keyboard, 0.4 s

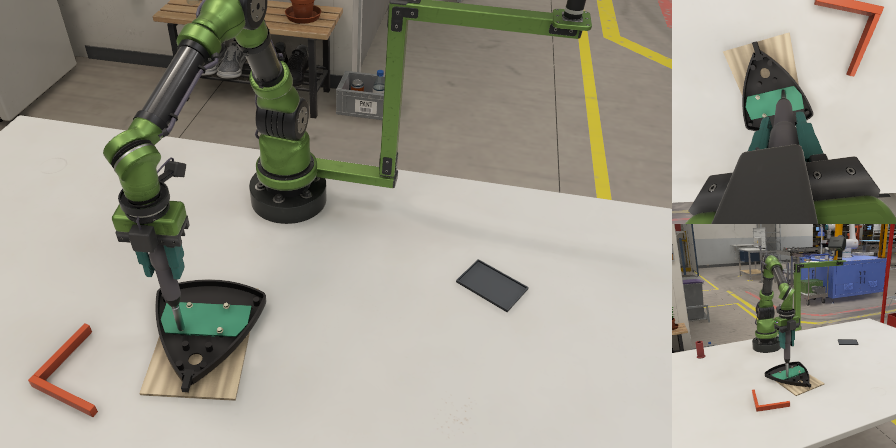R -272 695 673, 0 100 1, -99 0 11, 35. Camera 878, 0 67 74, 100 0 0

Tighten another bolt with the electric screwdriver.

> f5 w1 x35
